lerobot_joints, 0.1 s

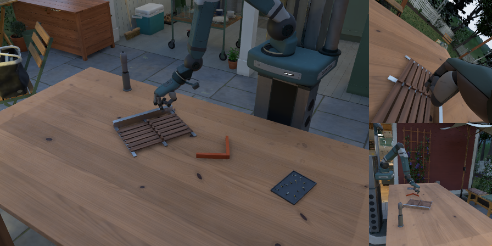R joints 36 42 126 -32 -3, 472 -282 126, 7 -10 -99, 83 -54 11, 0, tips 21 44 80, 17 48 124, 6 43 74. Torso joints 711. Base. Camera 1348 597 880, -63 -55 -55, -65 76 -1
{"j1.pos": 35.8, "j2.pos": 42.2, "j3.pos": 126.1, "j4.pos": -31.6, "j5.pos": -3.4, "grip.pos": 0, "thumb_x.pos": 21.0, "thumb_y.pos": 44.1, "thumb_z.pos": 80.2, "index_x.pos": 17.4, "index_y.pos": 47.9, "index_z.pos": 124.2, "middle_x.pos": 5.7, "middle_y.pos": 43.3, "middle_z.pos": 74.2, "t1.pos": 710.5, "forward.pos": 0.0, "left.pos": 0.0, "turn_left.pos": 0.0}

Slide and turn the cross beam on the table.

{"j1.pos": 40.4, "j2.pos": 43.0, "j3.pos": 125.2, "j4.pos": -32.9, "j5.pos": -0.8, "grip.pos": 0, "thumb_x.pos": 21.0, "thumb_y.pos": 44.4, "thumb_z.pos": 80.4, "index_x.pos": 17.1, "index_y.pos": 47.8, "index_z.pos": 124.3, "middle_x.pos": 5.7, "middle_y.pos": 43.3, "middle_z.pos": 74.3, "t1.pos": 710.5, "forward.pos": 0.0, "left.pos": 0.0, "turn_left.pos": 0.0}
